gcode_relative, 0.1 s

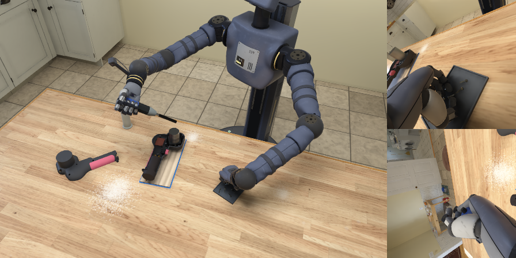R 795 24 367, 44 84 31, 66 -7 -74, 0, tips 37 65 102, 20 38 69, 5 37 69, -9 33 68, -22 30 67. L 542 320 -1, -5 -2 -100, 42 91 -3, 4, tips 18 -33 106, 18 -61 108, 6 -43 74, -10 -41 66, -21 -40 59. Base. Camera 1151 725 1016, -49 -52 -70, -73 69 0

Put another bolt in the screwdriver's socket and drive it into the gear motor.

T2 G91 G1 X-0.1 Y0.4 Z2.2 A0.0 B0.0 C0.0 S4.0
